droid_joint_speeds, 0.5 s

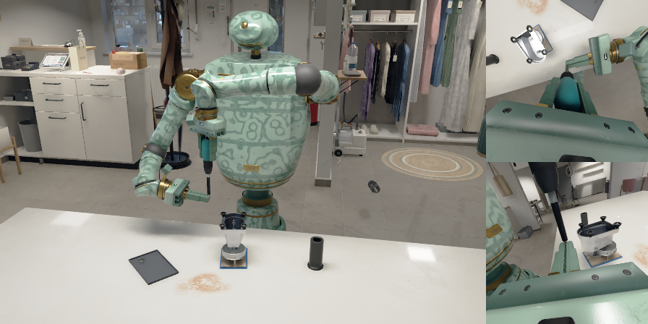R joints 5 32 -15 103 136 -85 120, 361 -113 149, 0 99 -14, 100 0 0, 2. L joints 112 -5 -97 93 134 -97 95, 361 -101 297, 0 -1 -100, -50 -87 1, 34. Torso joints 342. Base. Camera 1554 244 735, -92 -18 -35, -19 98 0

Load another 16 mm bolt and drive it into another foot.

[0.00, 0.00, 0.00, 0.00, 0.00, 0.00, 0.00, 1.00, -0.01, 0.00, 0.00, -0.02, 0.00, 0.00, -0.02, 0.78, 0.000, 0.000, 0.000, 0.000]
